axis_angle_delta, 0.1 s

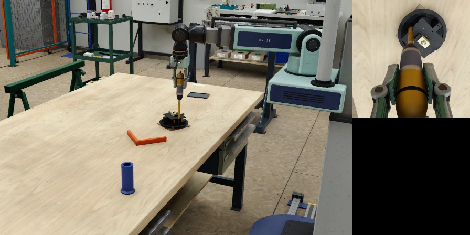R 545 159 966, 4 -14 -99, 99 17 1, 30. Base. Camera -200 1900 1488, 38 -86 -34, -91 -41 2

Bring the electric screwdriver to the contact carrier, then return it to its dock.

position: 0.0 -0.1 0.3; rotation: -1.00 -0.04 0.05 1.1; gripper: 0.0
